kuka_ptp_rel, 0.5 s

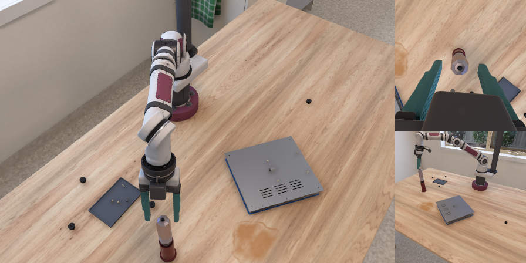R joints 52 52 35 -29 94 -26, 364 -466 256, 14 -19 -97, -81 -59 0, 54. Camera 638 -694 986, -39 50 -77, 78 62 1

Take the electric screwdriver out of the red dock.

PTP_REL {A1 -0.03, A2 -0.94, A3 7.17, A4 3.32, A5 -8.04, A6 2.82}
